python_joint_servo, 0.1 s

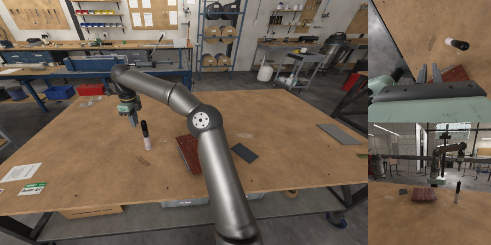R joints -4 47 63 56 -40 96 -23, 558 325 1067, 0 0 -100, 97 -24 0, 13. Torso joints 429. Base. Camera 20 143 1456, 80 -7 -60, -9 -100 0
arm.servo_j([-0.078, 0.820, 1.098, 0.985, -0.706, 1.681, -0.405])
arm.gripper.move(0.013)
torso.move(0.429)
base.move(0.000, 0.000, 0.000)

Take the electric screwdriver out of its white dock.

arm.servo_j([-0.075, 0.818, 1.099, 0.988, -0.705, 1.679, -0.405])
base.move(0.000, 0.036, 0.000)
